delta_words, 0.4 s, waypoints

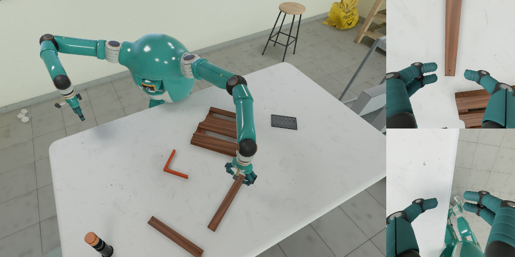R -634 944 889, -1 100 1, -60 -1 80, 44, tips 0 -31 130, 12 30 131, -12 30 131. L 194 968 514, 0 100 0, -84 0 55, 46, tips 0 32 130, 12 -30 131, -12 -31 130. Base. Camera 1065, -1 77 64, 100 1 0

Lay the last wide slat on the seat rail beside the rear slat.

R right 1 up 2 away 3 tipaway 0 open 1t500500500i500499500m500500500 L right 1 up 2 away 3 tipaway 0 open 1t500500500i500501500m500500500 B497500500
